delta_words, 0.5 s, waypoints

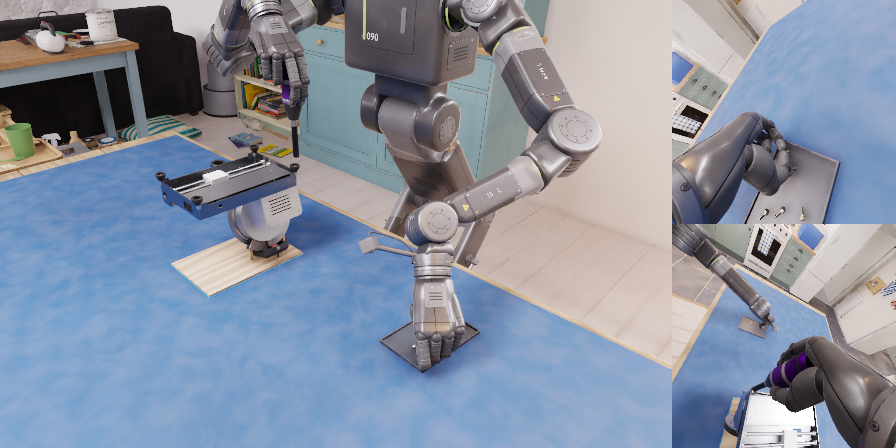R -81 279 982, 4 100 1, 42 -1 -91, 28, tips 17 27 124, 24 70 125, 7 70 125, -10 43 56, -22 42 51. L 141 622 659, 1 100 -4, 0 4 100, 0, tips 18 -40 105, 19 -54 107, 6 -45 63, -10 -43 56, -22 -42 51. Base. Camera 621, 0 49 87, 100 0 0

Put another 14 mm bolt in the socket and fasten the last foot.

R up 1 close 15t503532487i497484495m499483493r500500500l500500500 L up 26 away 1 tipaway 0 open 1t500498499i500503499m500501502r500501502l501501502 B500500500
